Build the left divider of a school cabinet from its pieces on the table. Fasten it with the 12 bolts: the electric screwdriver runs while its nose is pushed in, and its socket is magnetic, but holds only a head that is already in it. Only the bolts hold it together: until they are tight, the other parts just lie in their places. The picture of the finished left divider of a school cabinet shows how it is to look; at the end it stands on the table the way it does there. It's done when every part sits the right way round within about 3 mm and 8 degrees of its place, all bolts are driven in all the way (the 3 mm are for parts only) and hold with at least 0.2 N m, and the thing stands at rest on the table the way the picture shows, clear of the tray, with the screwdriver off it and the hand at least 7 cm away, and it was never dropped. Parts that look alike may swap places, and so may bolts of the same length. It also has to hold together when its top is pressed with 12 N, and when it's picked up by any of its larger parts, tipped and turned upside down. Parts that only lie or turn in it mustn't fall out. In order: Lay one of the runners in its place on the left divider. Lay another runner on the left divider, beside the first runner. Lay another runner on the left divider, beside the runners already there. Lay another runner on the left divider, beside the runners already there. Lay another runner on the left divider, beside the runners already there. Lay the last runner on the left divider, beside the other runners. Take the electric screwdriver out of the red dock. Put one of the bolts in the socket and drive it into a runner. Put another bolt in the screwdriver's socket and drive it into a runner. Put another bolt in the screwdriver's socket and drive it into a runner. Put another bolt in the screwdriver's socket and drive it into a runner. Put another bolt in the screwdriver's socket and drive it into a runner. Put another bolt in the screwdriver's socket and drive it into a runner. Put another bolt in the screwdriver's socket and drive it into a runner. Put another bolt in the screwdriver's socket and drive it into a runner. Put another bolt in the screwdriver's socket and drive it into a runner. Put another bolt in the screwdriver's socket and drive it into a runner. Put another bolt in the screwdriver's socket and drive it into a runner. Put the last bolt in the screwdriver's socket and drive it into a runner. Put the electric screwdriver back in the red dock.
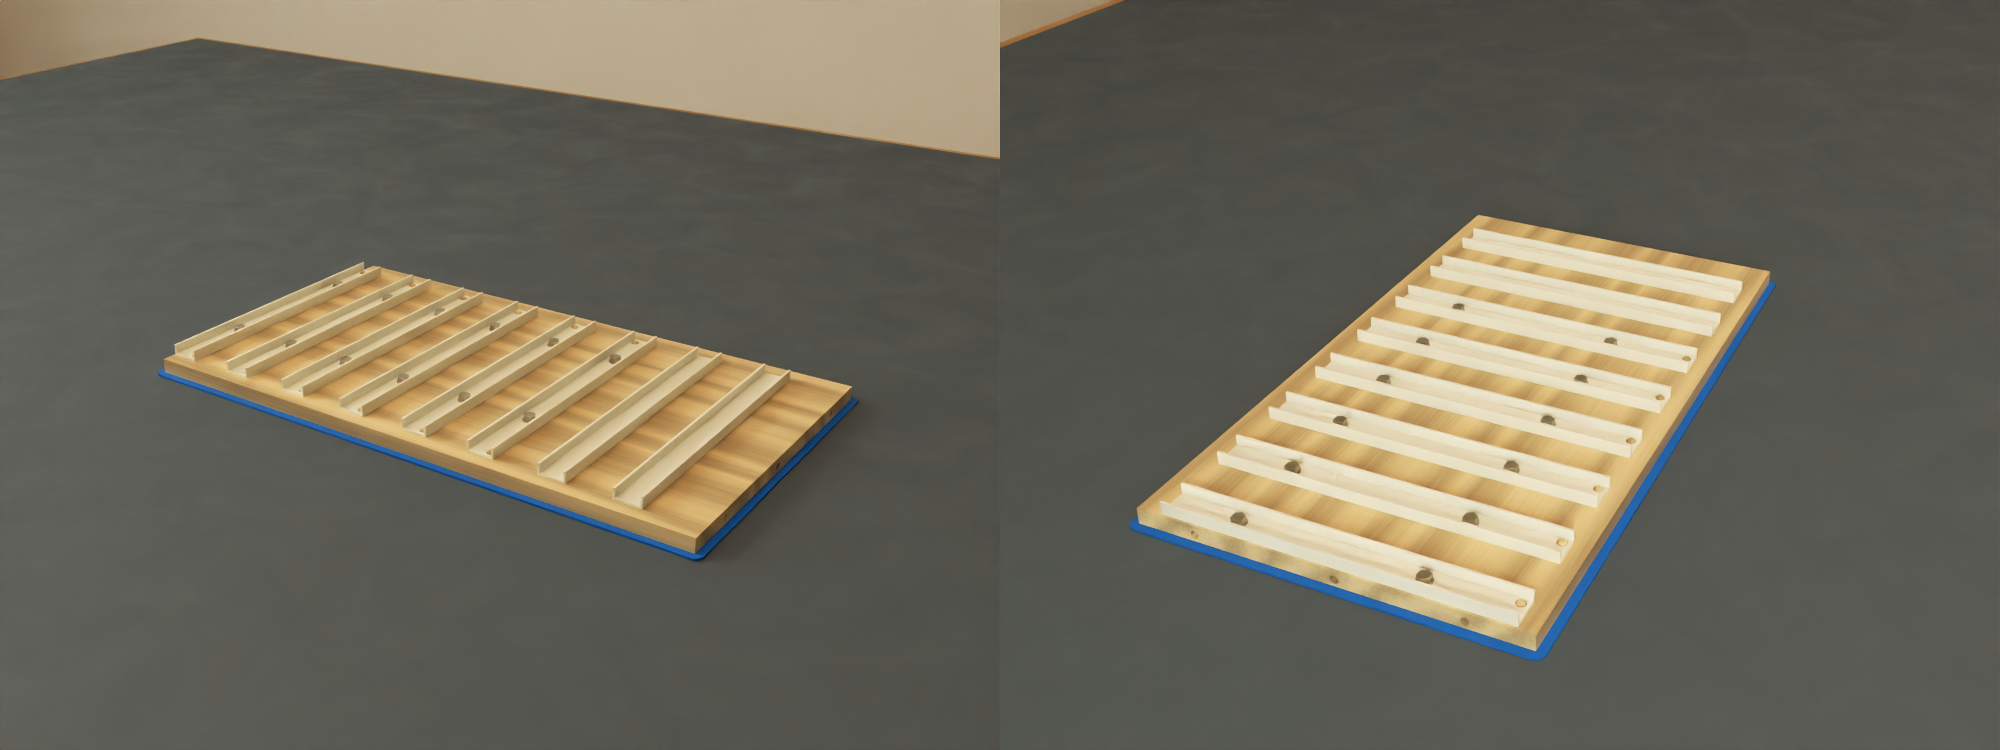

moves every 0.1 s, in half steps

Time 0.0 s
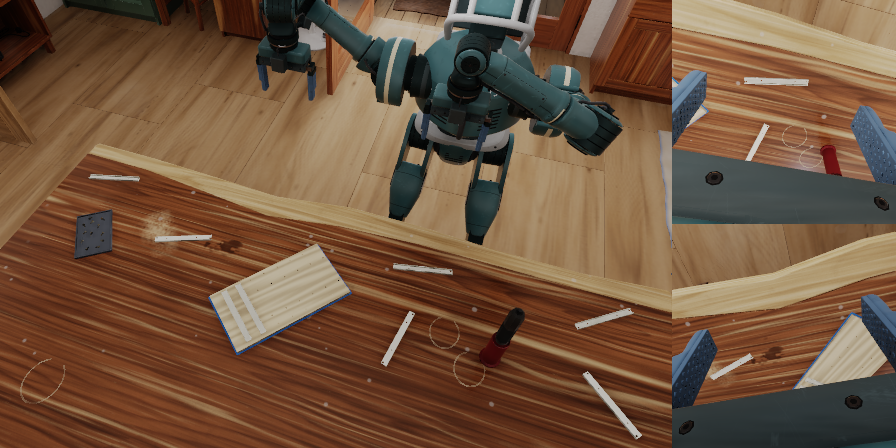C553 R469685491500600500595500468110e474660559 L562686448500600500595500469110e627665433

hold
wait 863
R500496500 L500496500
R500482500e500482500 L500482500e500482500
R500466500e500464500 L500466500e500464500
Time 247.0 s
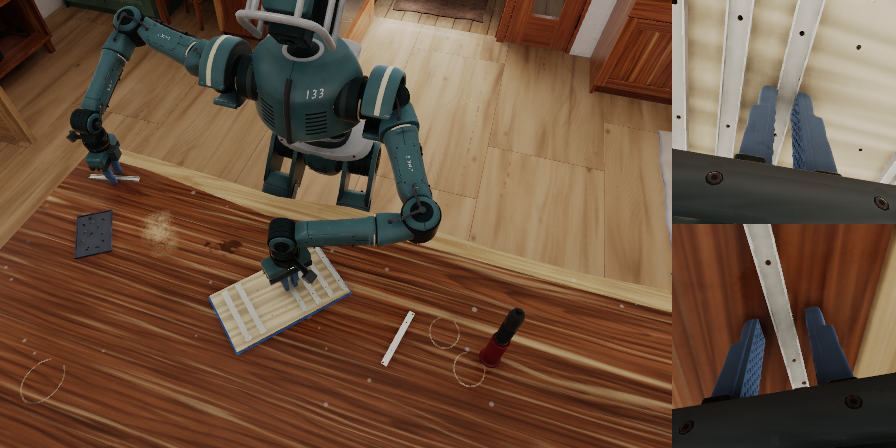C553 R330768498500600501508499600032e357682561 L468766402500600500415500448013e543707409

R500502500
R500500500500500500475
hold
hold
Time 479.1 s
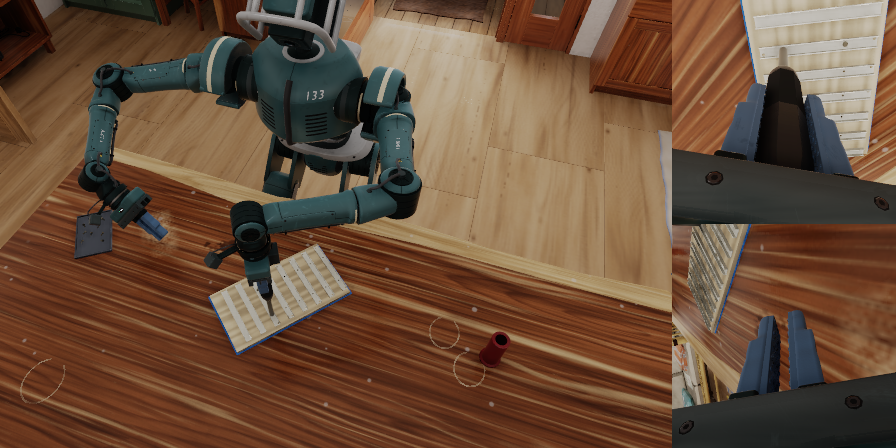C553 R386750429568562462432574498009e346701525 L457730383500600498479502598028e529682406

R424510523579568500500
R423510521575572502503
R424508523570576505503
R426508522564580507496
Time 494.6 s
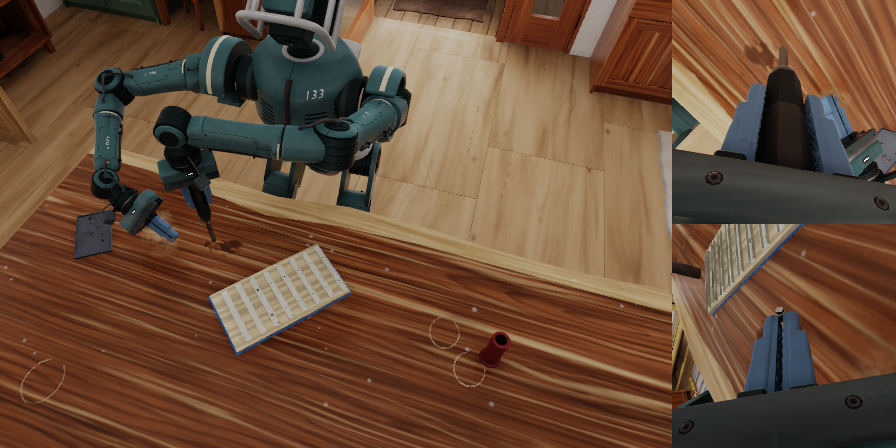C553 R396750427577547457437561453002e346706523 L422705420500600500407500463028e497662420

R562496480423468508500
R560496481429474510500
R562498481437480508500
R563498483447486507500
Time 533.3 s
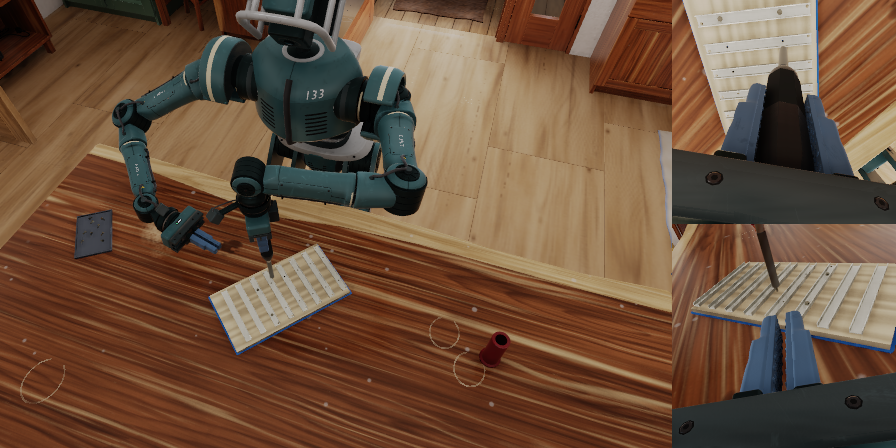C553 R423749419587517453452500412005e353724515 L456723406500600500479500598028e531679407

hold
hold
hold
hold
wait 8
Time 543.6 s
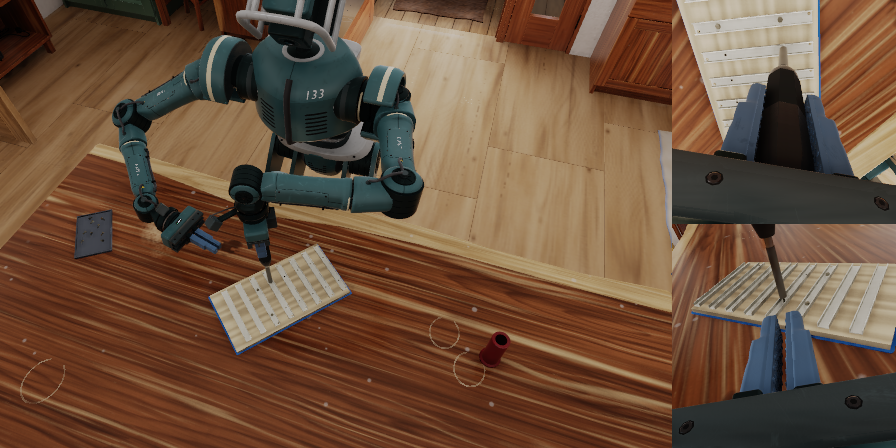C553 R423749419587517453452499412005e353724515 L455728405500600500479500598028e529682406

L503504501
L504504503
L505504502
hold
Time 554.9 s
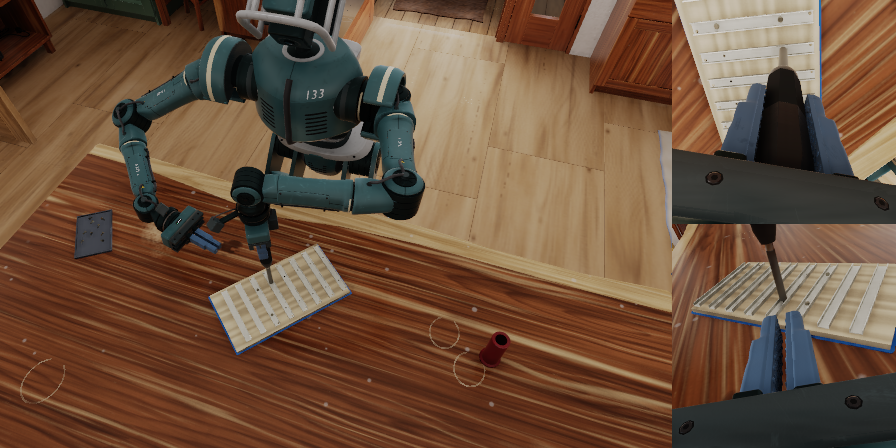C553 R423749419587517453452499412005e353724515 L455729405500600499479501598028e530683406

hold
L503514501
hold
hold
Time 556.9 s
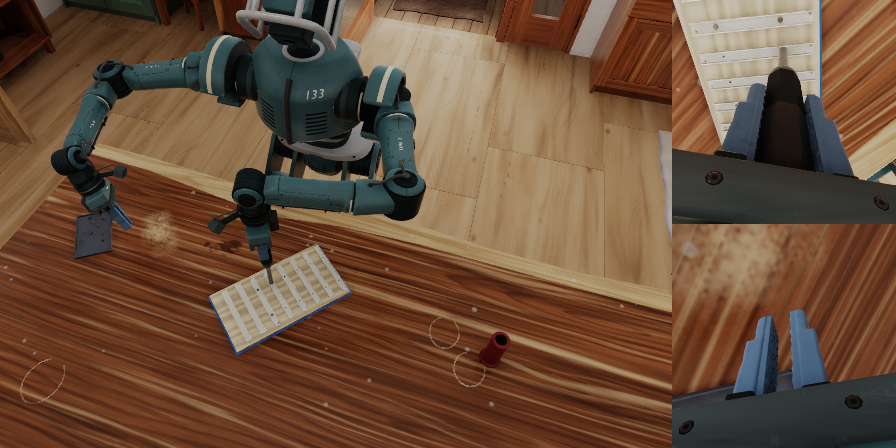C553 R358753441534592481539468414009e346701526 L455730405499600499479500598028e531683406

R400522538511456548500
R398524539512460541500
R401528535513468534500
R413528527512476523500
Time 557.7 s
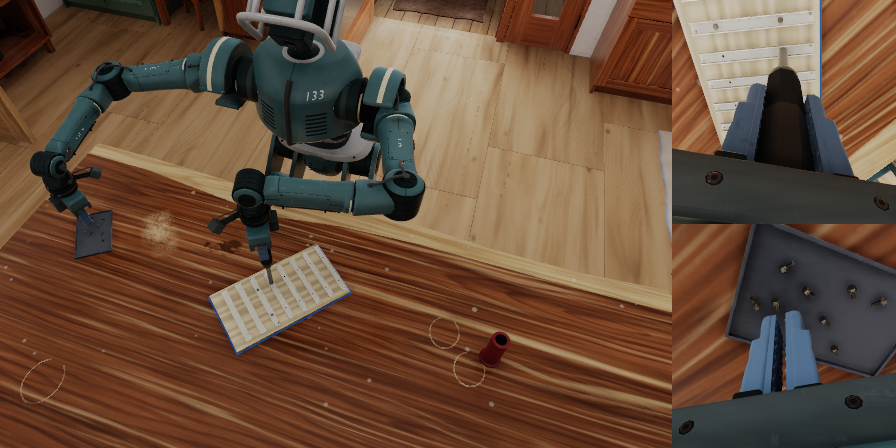C553 R324764453501600499575499433005e345700524 L455730405499600499478500598028e530683406

hold
hold
hold
hold
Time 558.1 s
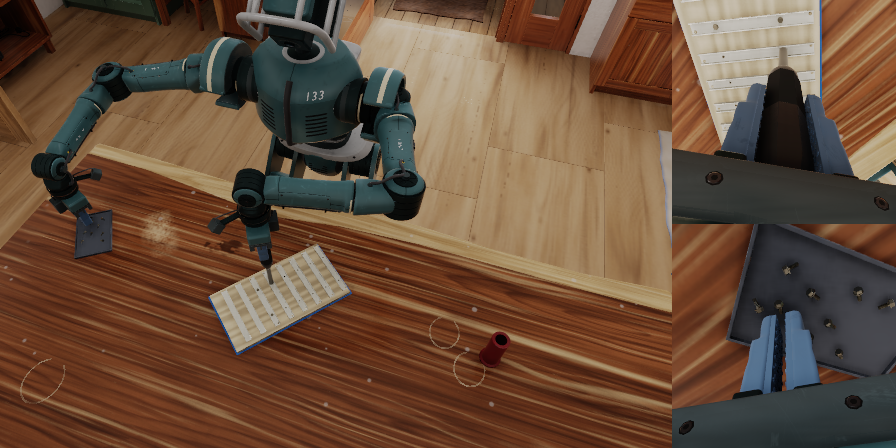C553 R324765453500600499575500433005e346701524 L455730405499600499479500598028e531683406

hold
hold
hold
hold
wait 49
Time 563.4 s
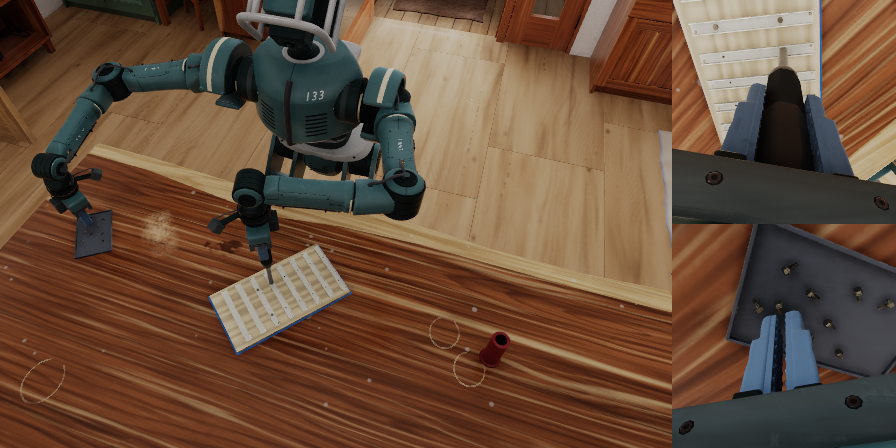C553 R324765453500600499575499433005e346701524 L455730405499600499479500598028e531683406

hold
hold
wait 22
R499508498
R499516498
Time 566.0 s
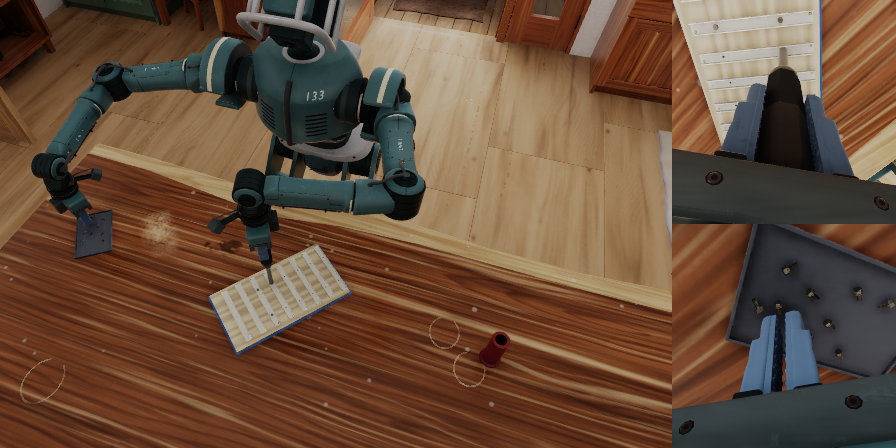C553 R324765453500600499575499433005e346701524 L455730405499600499479500598028e531683406

R499518498
R498512501
R500506500
hold
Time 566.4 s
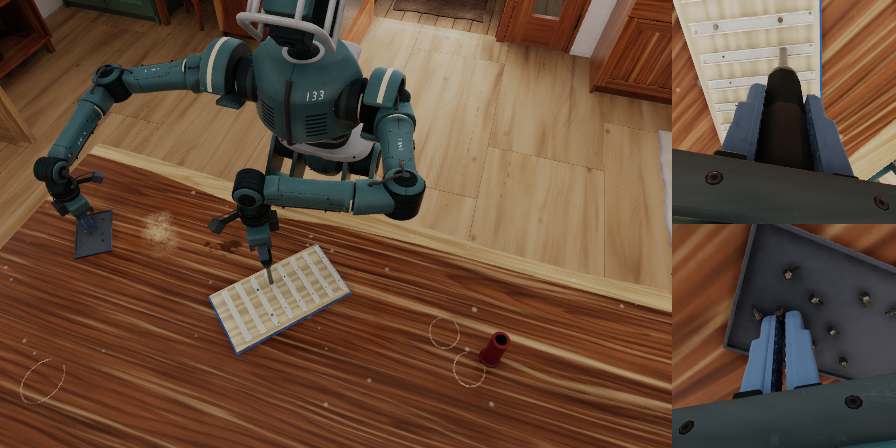C553 R324768453500600499575500433005e346702524 L455730405499600499479500598028e531683406

R499502498
R499502498500500500495
hold
hold
hold
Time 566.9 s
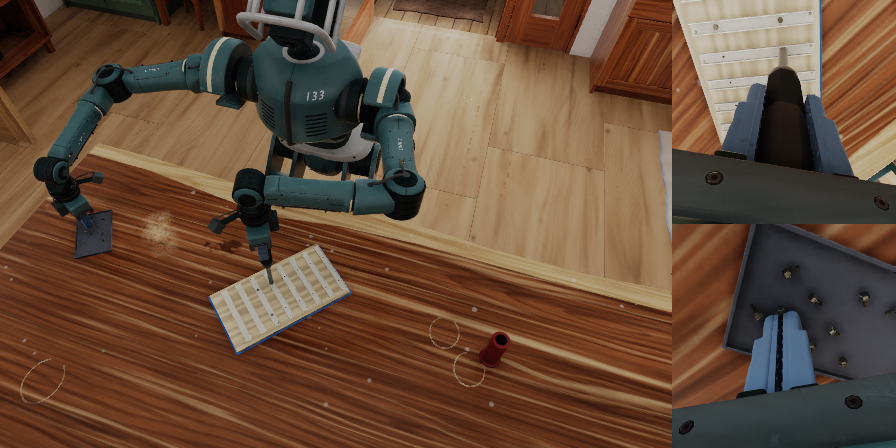C553 R324768453500600499575499433002e346702524 L455730405499600499479500598028e531683406

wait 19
R500500500 L502510499
R501486497 L501496497
R506470495499500498500 L499476498500500500500
R528456488497506495500 L497460499500494500500
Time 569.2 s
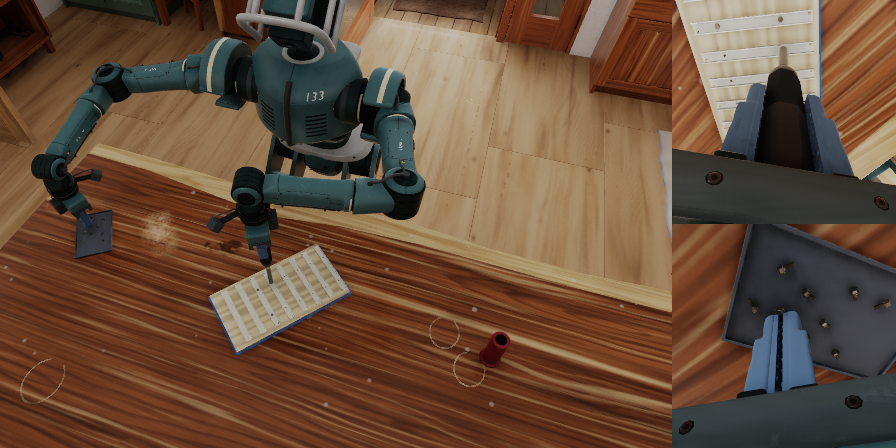C553 R325764452501600499574498433002e346701524 L455727405499600500478500598028e530682407

R555452481495514489500 L491446505500484500500
R580464472492520480500 L478450514500464500500
R594478465489528470500 L468456516500442500500
R601484464487536462500 L459464521500426500500e460464509
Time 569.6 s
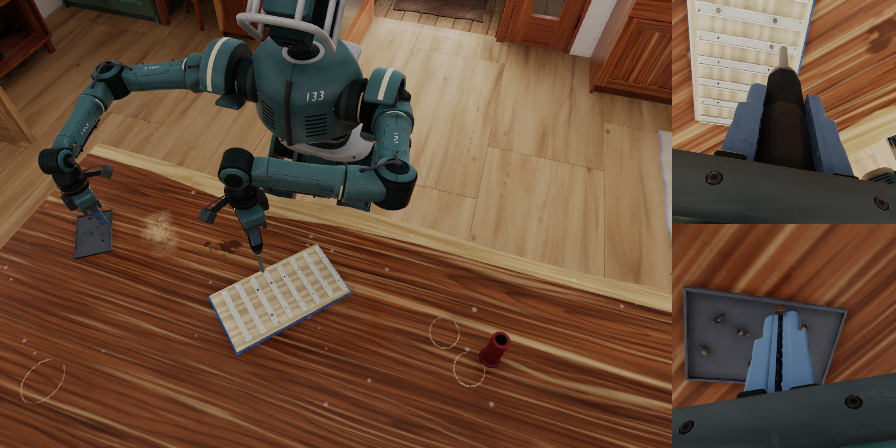C553 R343756446517598490559482422002e345700525 L450717407499600500447500585028e526676408

R603482465488542455500 L455470521500418500500
R605480464491542451500 L454472519500414500500
R607480463494542449500 L455474518500412500500
R608480460497540445500 L454474519500410500500
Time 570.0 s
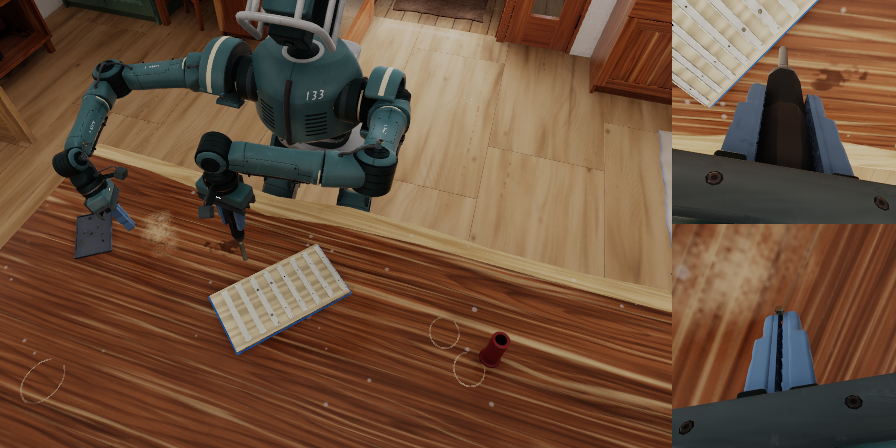C553 R366752438545586475522462410002e346700527 L440711411499600500406500535028e516669410

R608482460498538443500 L454474524500412500500
R606486461502536443500 L453474522500416500500
R606490461506532441500 L455472521500422500500
R602492461507530440500 L455474521500440500500
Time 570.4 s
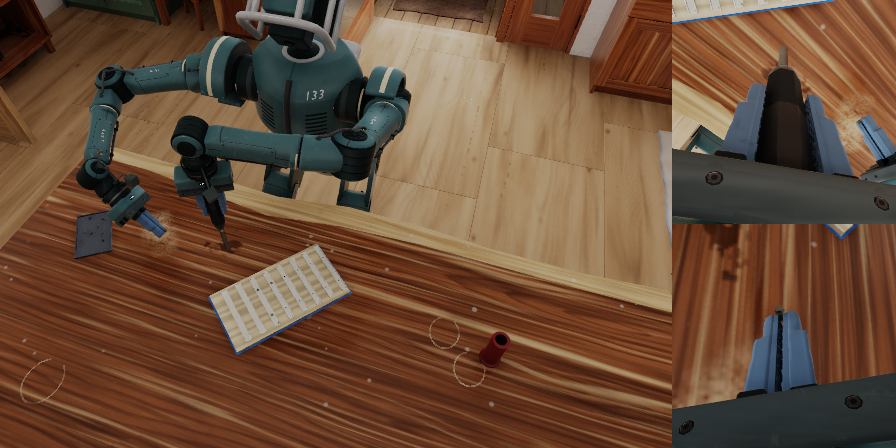C553 R389749430570561463482465408002e346704525 L429706416500600500403500476028e505664415

R600494462509528439500 L455476521500460500500
R600496462510522441500 L464488518498480501500
R600500462511518443500 L477498512
R594502465511514452500 L489502505
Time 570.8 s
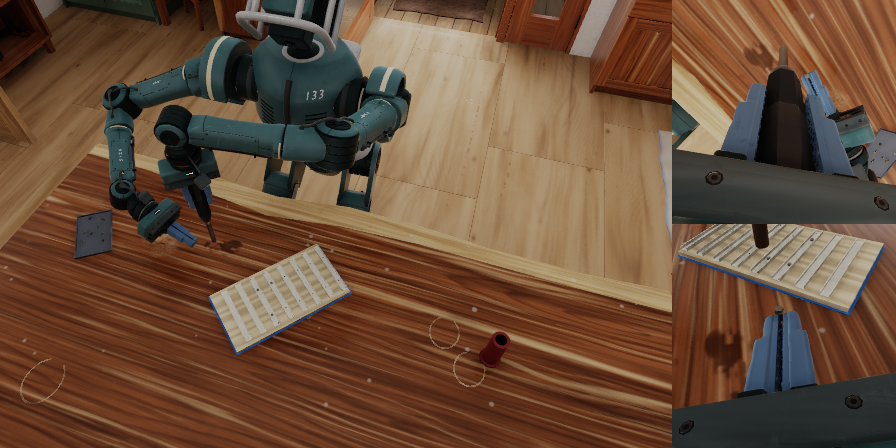C553 R411748422584531455457487411002e349715520 L422704419500600499407499463028e497662420

R585502468509510461500
R562502477506506472500
R540502486504502482500
R520500494
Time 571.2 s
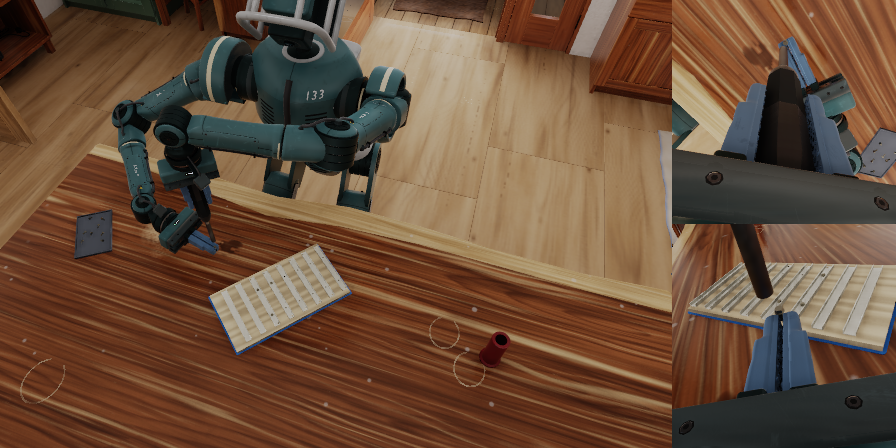C553 R422748418586518453452499412002e353724514 L422704419499600499407499463028e497662420

hold
hold
hold
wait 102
L500500500
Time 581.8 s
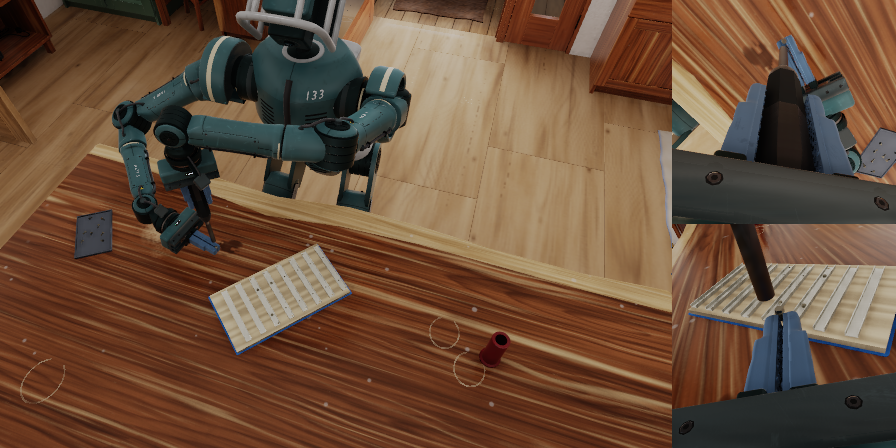C553 R423748418587518453452499412002e353725514 L422704419499600499407499463028e497662420

L503504496
L503508492
L504508491
L504508494
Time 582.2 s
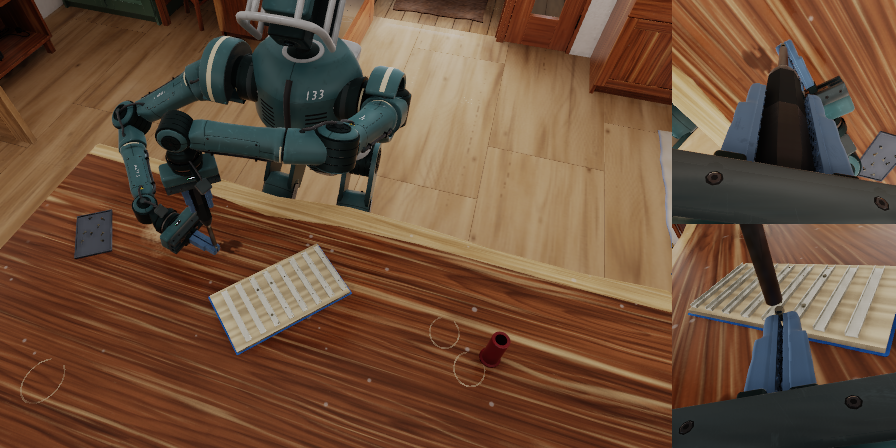C553 R423748418587518453452499412002e353725514 L423706418499600499407499463028e498663419

L504506498
L501506502
L501506502
L500506500502500499500
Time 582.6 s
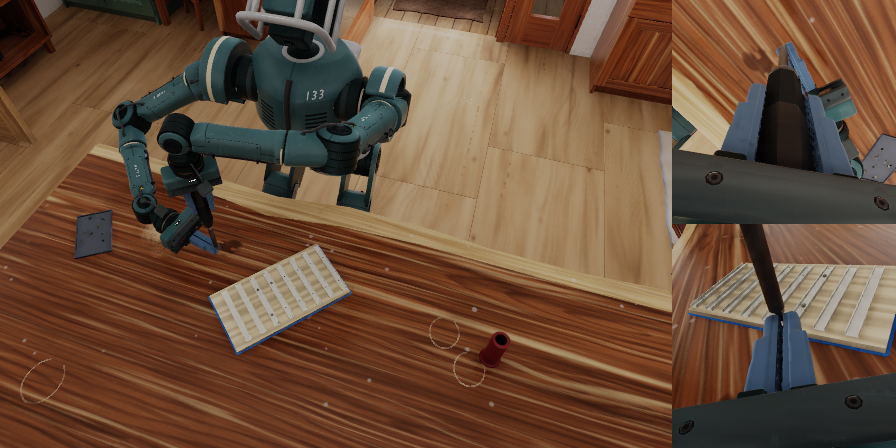C553 R423748418587518453452499412002e353725514 L423708418499600499407499463028e498664418

hold
hold
R500496500
hold
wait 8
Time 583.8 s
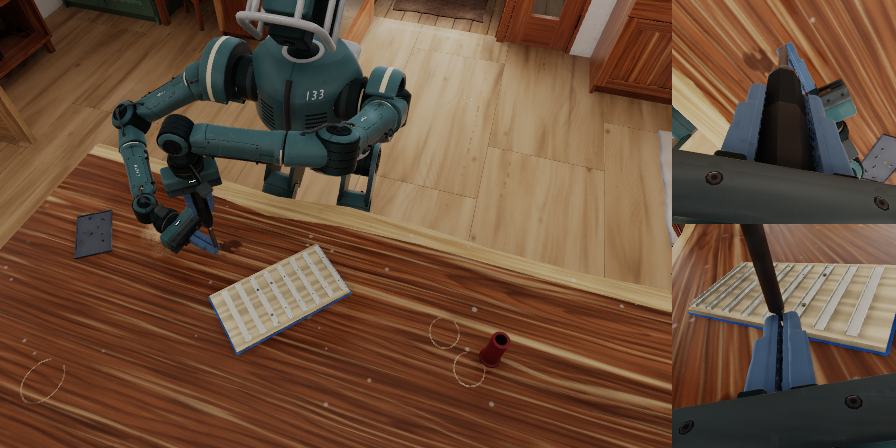C553 R423748418586518453452499412002e353724514 L423708418500600499407499463028e498664418

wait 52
L498502496
L497502495
L499500494
L500500496
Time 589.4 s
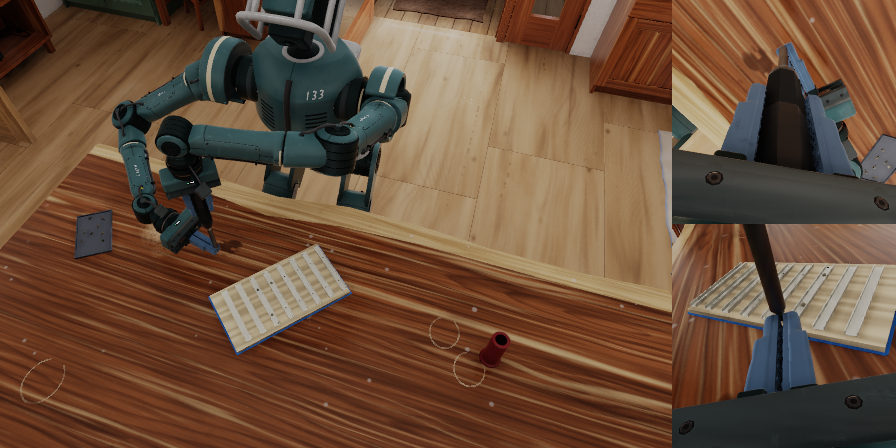C553 R423748418586518453452499412002e353724514 L423708417500600500407500463028e498664419

hold
L500502500498512501500
L498502501498530501500
L498502501498550501500
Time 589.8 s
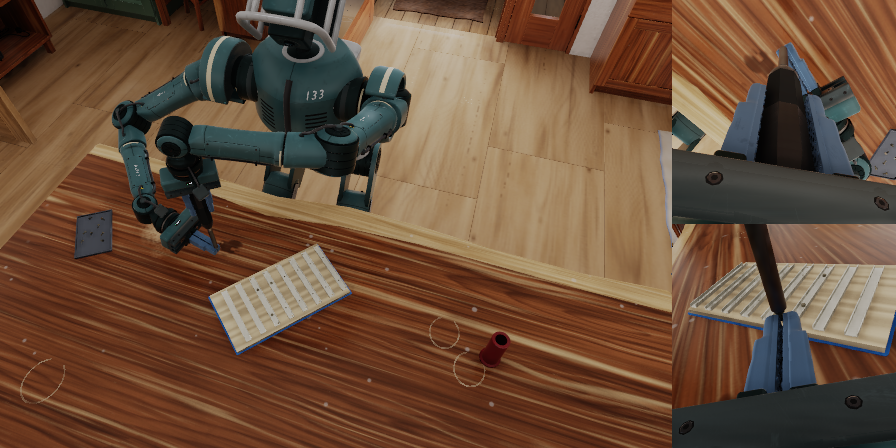C553 R423748418586518453452499412002e353725514 L423708417500600500404500474028e497664419

L498504501498568501500
L500504500498580501500
L499502498500584500500
L497502499500586500500
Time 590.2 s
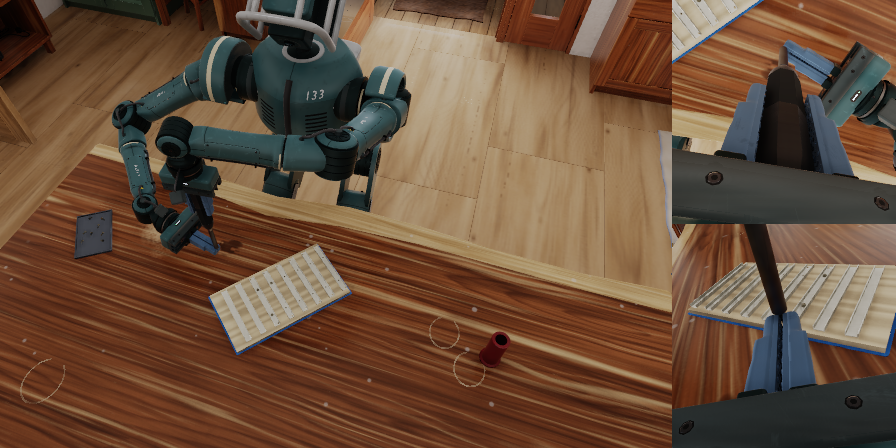C553 R423748418586518453452499412001e353725514 L423708417500600500404500529028e497667418

L497500504498588501500
L497500504498588501500
L497500504500588500500
L498502501500584500500
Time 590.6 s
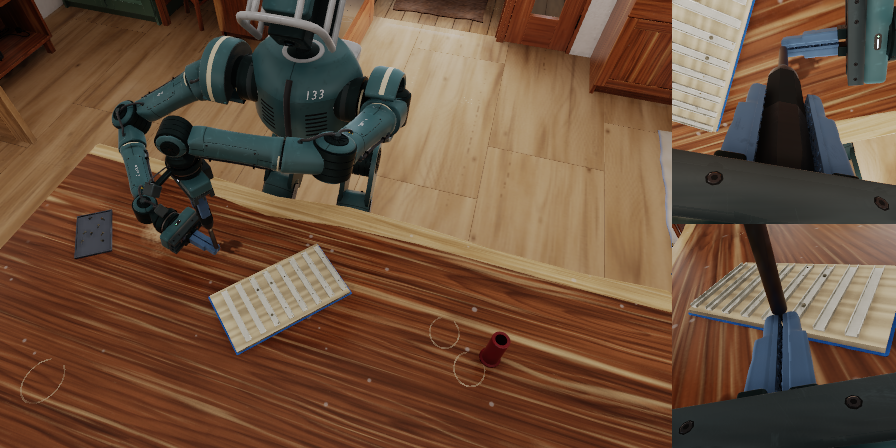C553 R423748418586518453452499412002e353724514 L422708418500600500443500582028e496668418

L497502504500578500500
L499500503500554500500
L499500503500524500500
hold
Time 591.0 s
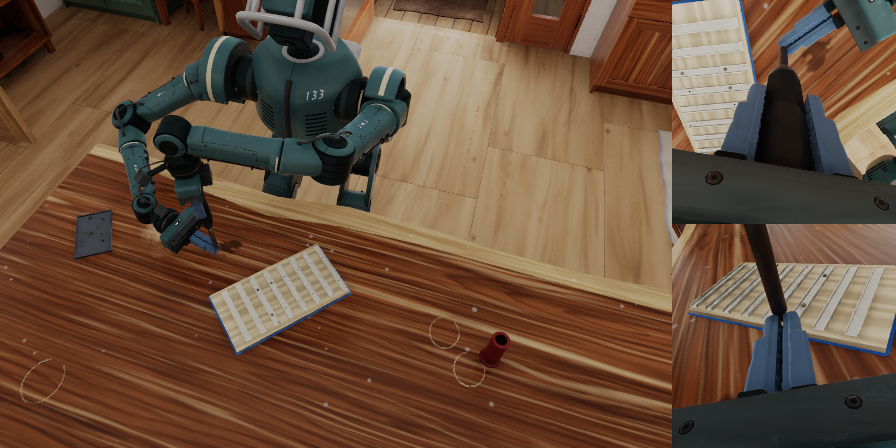C553 R423748418587518453452499412002e353725514 L422709418500600500480501598028e496669418

hold
hold
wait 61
R500500500500500500514
R500500500500500500506
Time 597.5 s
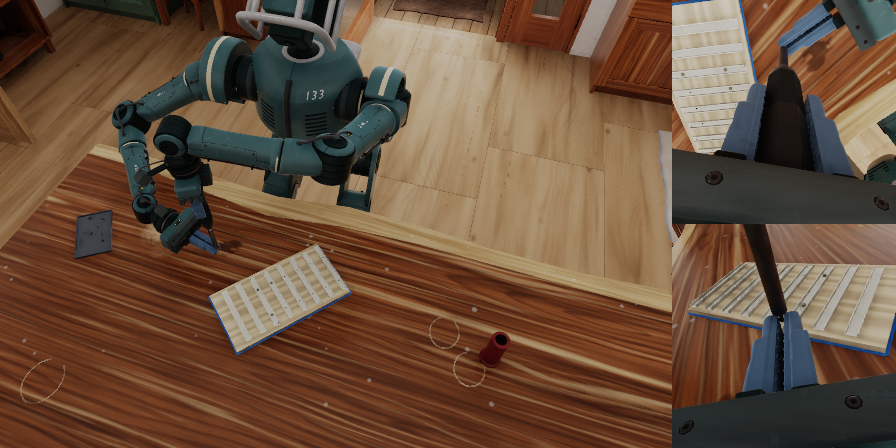C553 R423748418587518453452499412007e353724514 L422709418500600500480500598028e496669418

L502494499
L507478496
L523476484499500498500
L547492465
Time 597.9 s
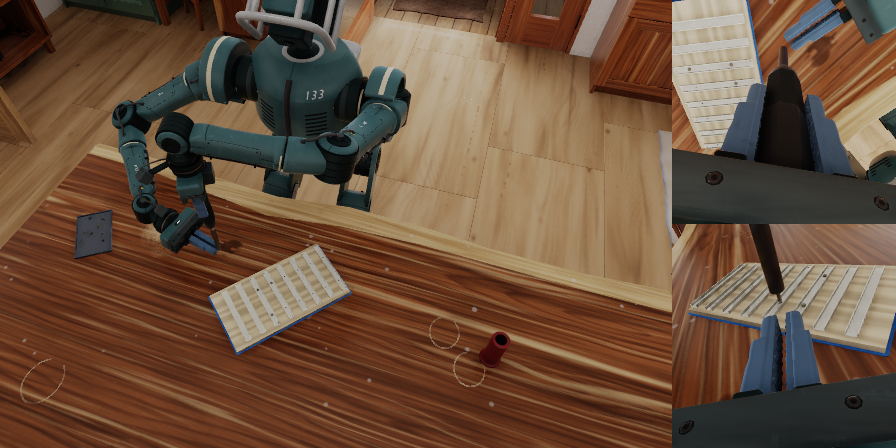C553 R423748418587518453452499412005e353724514 L425706416501600499480501598028e497668417

L568512449
L577524445
L578530446
L578532446500500500500
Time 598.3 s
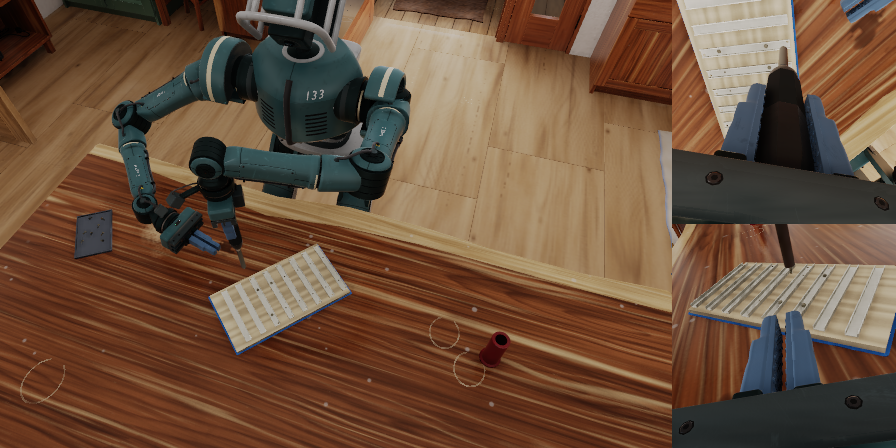C553 R423748418587518453452499412005e353725514 L440711406501600499480501598028e513672410

L580530446
L581526447
L579526448500498500500
L573530454
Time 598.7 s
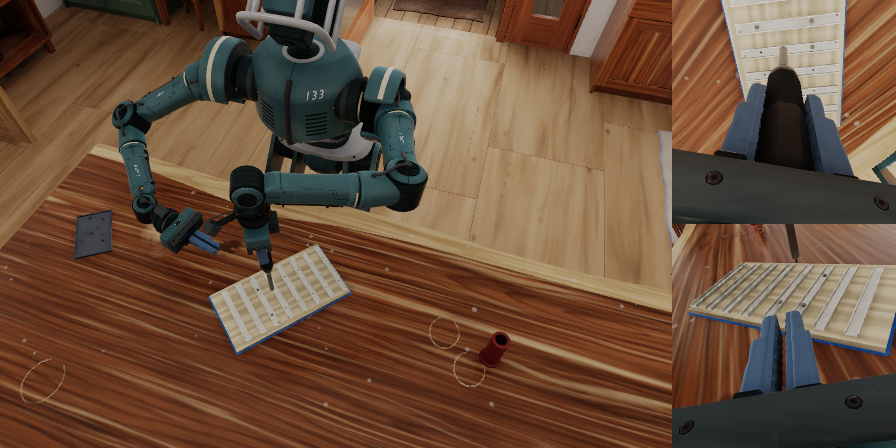C553 R423748418587518453452499412005e353725514 L458717394500600499479501598028e530677407

L559532461
L536528475
L516520487
L504508495
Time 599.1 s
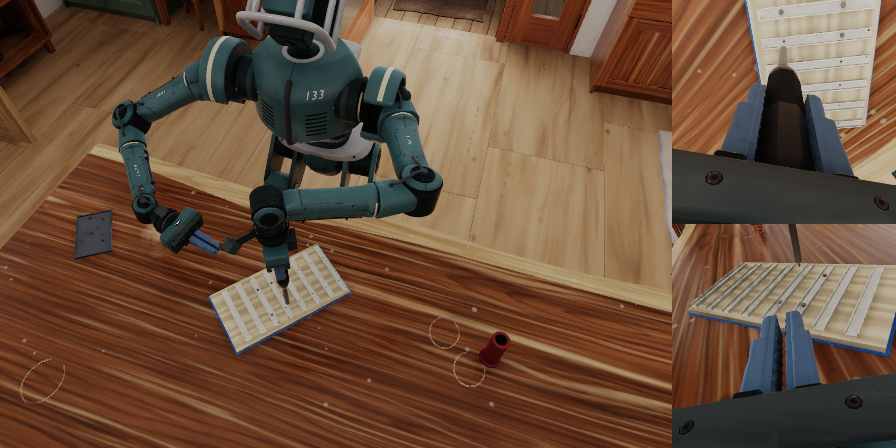C553 R423748418587518453452499412005e353725514 L467724388500600499479501598028e539681407

hold
hold
hold
hold
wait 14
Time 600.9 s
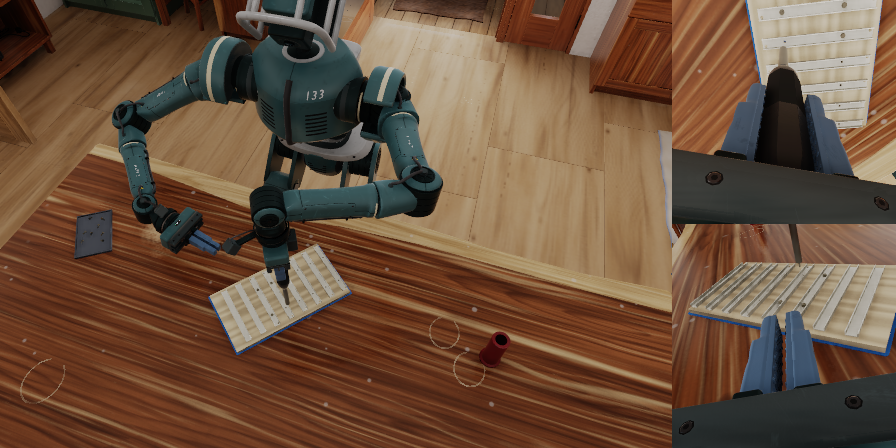C553 R423748418587518453452499412005e353725514 L467724388500600499479501598028e539681407

hold
hold
hold
hold
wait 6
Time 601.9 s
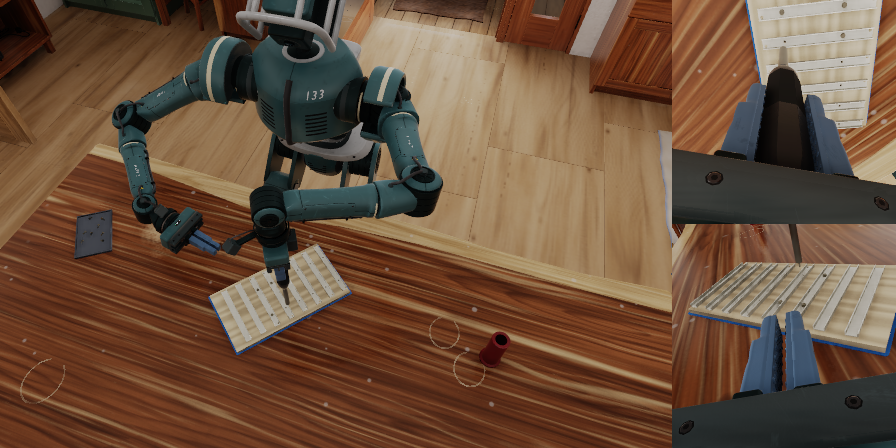C553 R423748418587518453452499412005e353725514 L467724388500600499479501598028e539681407

hold
hold
hold
hold
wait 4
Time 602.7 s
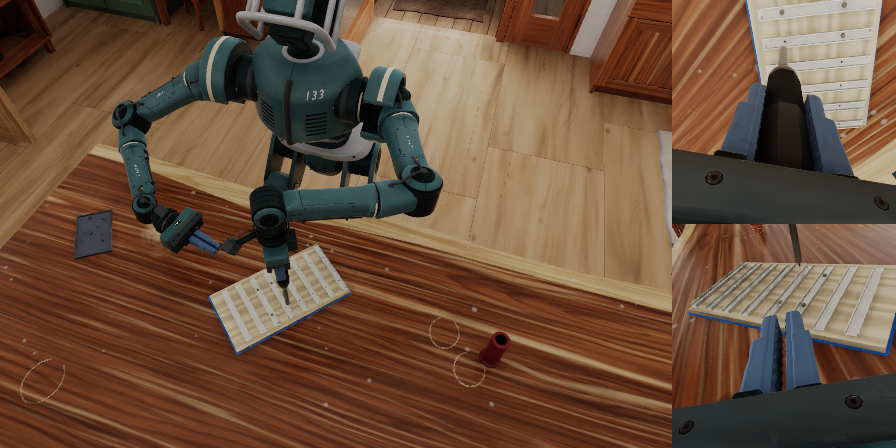C553 R423748418587518453452499412005e353725514 L467724388500600499479501598028e539681407

hold
hold
hold
hold
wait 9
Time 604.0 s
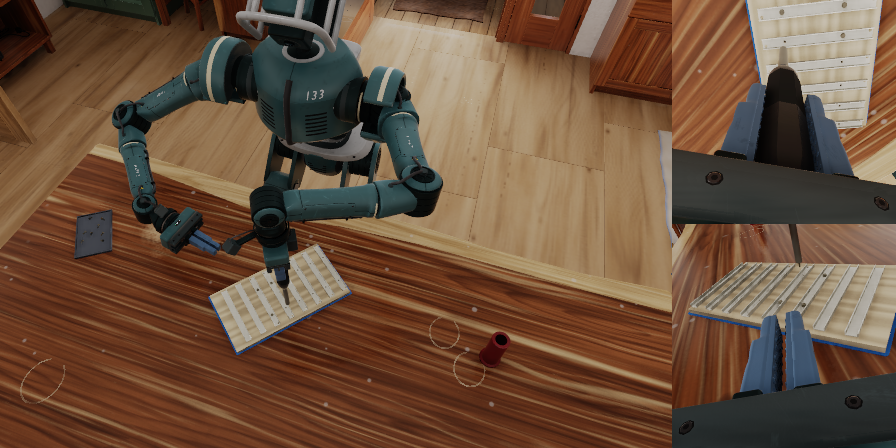C553 R423748418587518453452499412005e353725514 L467724388500600499479501598028e539681407

hold
L497500499
L495504498
L491508500
L492508502
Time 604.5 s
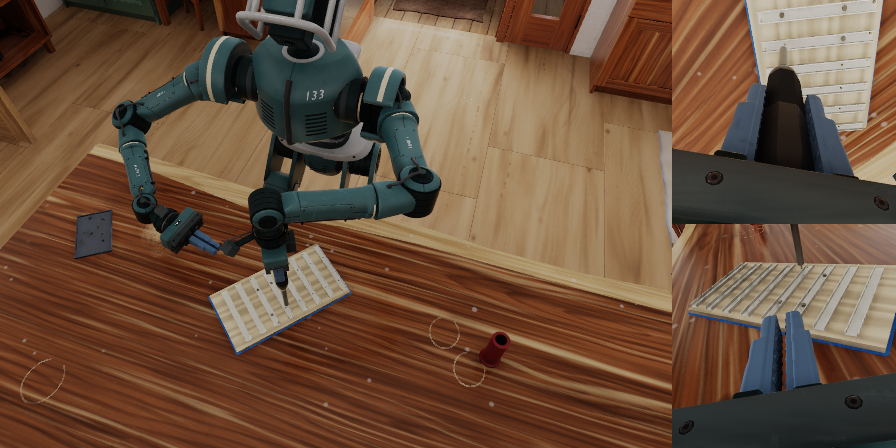C553 R423748418587518453452499412005e353725514 L466725388500600499479501598028e538681407

L495508503
L498508501
L500508500
L500506500
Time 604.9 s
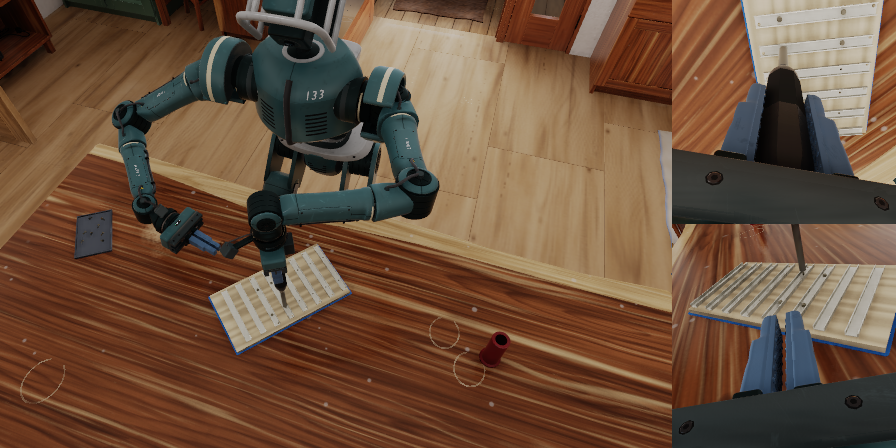C553 R423748418587518453452499412005e353725514 L465727388500600499479501598028e537682407

L501504502
hold
L500506500
hold
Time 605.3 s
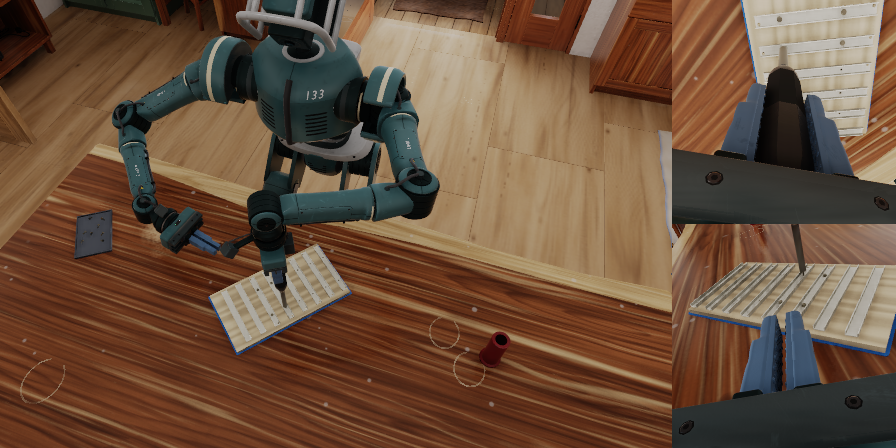C553 R423748418587518453452499412005e353725514 L465727388500600499479501598028e537682407

hold
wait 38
L502504499
L504502498
L505502497
